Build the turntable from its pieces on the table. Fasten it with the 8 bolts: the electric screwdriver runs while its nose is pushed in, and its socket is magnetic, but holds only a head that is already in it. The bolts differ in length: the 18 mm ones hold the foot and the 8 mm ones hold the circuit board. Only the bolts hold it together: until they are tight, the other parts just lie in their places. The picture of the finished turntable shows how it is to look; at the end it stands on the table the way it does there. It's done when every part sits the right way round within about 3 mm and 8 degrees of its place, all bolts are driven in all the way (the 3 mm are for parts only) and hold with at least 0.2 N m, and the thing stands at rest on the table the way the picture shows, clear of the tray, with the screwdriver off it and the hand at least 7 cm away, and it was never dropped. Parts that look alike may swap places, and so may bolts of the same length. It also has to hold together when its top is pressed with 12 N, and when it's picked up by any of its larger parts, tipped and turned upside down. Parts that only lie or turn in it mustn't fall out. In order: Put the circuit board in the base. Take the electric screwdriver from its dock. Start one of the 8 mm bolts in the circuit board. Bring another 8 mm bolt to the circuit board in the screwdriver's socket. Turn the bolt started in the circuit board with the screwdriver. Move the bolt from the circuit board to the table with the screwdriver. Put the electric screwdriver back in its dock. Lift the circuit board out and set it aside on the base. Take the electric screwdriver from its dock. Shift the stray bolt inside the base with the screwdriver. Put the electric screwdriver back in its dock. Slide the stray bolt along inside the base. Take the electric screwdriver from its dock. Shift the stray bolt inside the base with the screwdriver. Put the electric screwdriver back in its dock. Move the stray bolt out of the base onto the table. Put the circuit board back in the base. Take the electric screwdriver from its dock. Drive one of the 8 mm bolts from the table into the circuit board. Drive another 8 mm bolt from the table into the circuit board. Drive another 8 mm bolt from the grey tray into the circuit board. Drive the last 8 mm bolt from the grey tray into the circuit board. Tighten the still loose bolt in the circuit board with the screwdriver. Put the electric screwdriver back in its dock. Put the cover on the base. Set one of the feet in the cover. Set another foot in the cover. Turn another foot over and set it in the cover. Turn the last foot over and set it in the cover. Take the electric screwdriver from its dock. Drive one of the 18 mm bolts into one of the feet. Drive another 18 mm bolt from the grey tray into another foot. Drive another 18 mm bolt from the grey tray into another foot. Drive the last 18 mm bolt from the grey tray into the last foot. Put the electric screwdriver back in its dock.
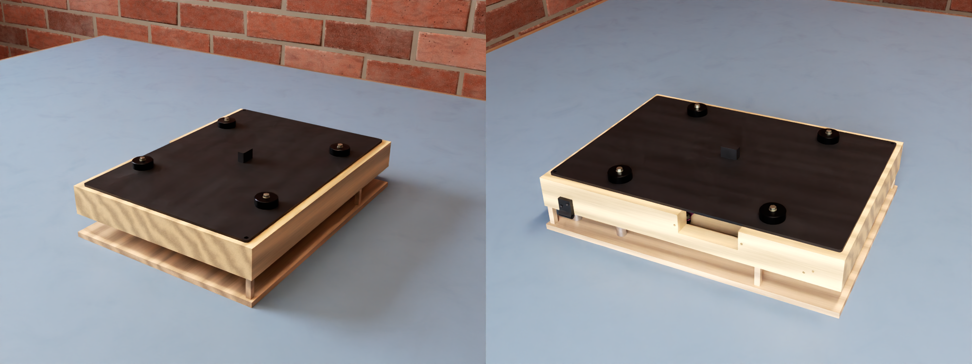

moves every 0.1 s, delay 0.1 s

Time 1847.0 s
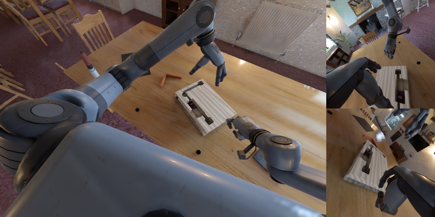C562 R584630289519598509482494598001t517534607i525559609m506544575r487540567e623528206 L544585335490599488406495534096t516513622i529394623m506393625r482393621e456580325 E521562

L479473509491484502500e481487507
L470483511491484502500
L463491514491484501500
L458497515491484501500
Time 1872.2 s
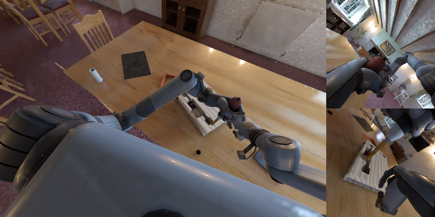C562 R584630289519598509482494598002t517533607i525559609m506544575r487540567e623528206 L559583280508497400400503492000t538443605i524464571m506465570r488469566e452613290 E521562

hold
hold
hold
hold
hold
hold
hold
hold
hold
hold
hold
hold
hold
hold
hold
hold
hold
hold
hold
hold
Rt500498500i500501500
hold
Rt500499500i500501500
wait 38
R506499501501502497500
R519497503502507492500
R531493503504512487500
R537490502505514484500
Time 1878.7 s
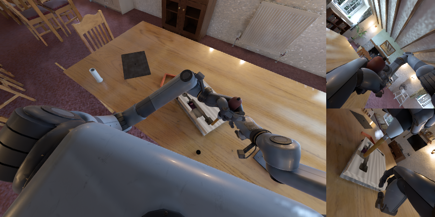C562 R590629290528596510489493599003t517533607i525560609m506544575r487540567e623529206 L559583280508497400400503492000t538443605i524464571m506465570r488469566e452613290 E521562

R533490500504512486500
R521493499502508490500
R509497499501504495500
R502499500
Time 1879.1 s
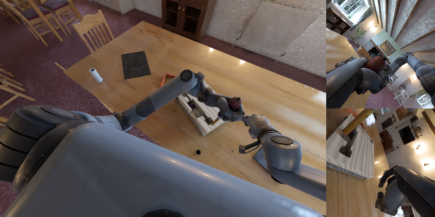C562 R602626290545589509502489599003t517533607i525560609m506544575r487540567e623529206 L559583280508497400400503492000t538443605i524464571m506465570r488469566e452613290 E521562

hold
hold
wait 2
R500500500499500499500
R501501501498499499500
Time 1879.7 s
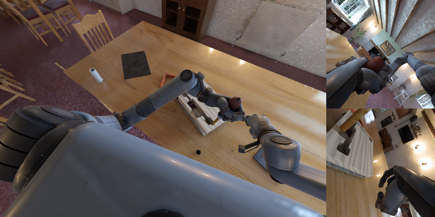C562 R603626290546588508503490599003t517533607i525560609m506544575r487540567e623529206 L559583280508497400400503492000t538443605i524464571m506465570r488469566e452613290 E521562

R502502502497498498500
R504504501496498497500
R504505502495498497500e502504506
R504505503494498496500
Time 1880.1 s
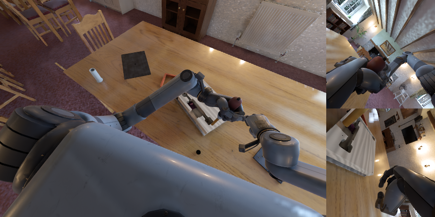C562 R604627291549587504499496600003t517533607i525560609m506544575r487540567e624529209 L559583280508497400400503492000t538443605i524464571m506465570r488469566e452613290 E521562

R503506502493498496500e503507507
R502507503492497496500
R502508503491496496500e503510508
R501508504491495497500e503513507
